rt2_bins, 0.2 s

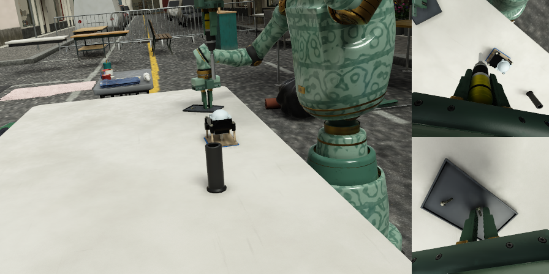R 447 -299 16, 0 0 -100, -97 -24 0, 12. L 469 9 335, 2 1 -100, -32 95 0, 31. Base. Camera 720 1387 428, -14 -94 -31, -98 17 -8

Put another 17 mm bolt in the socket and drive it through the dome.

0 128 129 128 128 128 128 255 128 128 128 128 128 128 206 128 128 128
